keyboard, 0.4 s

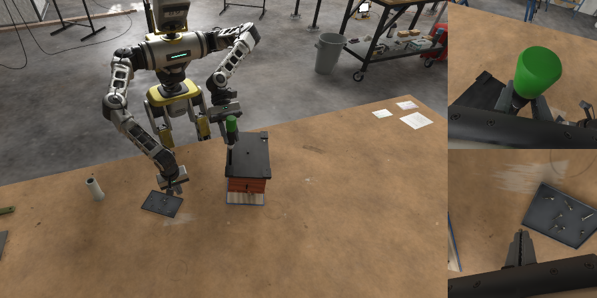R -180 896 658, 11 99 10, -94 14 -32, 2. L 28 634 684, 25 61 -75, -95 0 -32, 29. Base. Camera 960, 0 71 71, 100 0 0

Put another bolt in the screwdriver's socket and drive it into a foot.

R> d19 r15 w19 i4 q13 l8 L> f1 x29
